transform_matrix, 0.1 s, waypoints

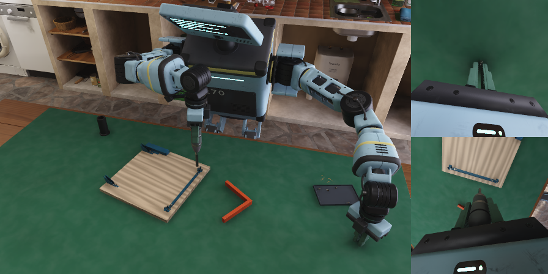R 511 -11 251, 0 -4 -100, -97 -26 1, 35. L 600 548 12, 0 0 -100, 69 72 0, 8. Base. Camera 1317 261 889, -76 -23 -60, -27 96 -1
right matrix: 0.258 -0.966 0.004 0.511 -0.965 -0.258 -0.037 -0.011 0.037 0.006 -0.999 0.251; gripper: 0.035
left matrix: -0.721 0.693 0.000 0.600 0.693 0.721 0.004 0.548 0.003 0.003 -1.000 0.012; gripper: 0.008
base: 0.000 0.000 0.000

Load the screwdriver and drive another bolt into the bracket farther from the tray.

right matrix: 0.252 -0.968 0.005 0.511 -0.967 -0.252 -0.036 -0.011 0.036 0.004 -0.999 0.252; gripper: 0.025
left matrix: -0.722 0.692 0.002 0.600 0.692 0.722 0.006 0.548 0.003 0.006 -1.000 0.011; gripper: 0.009
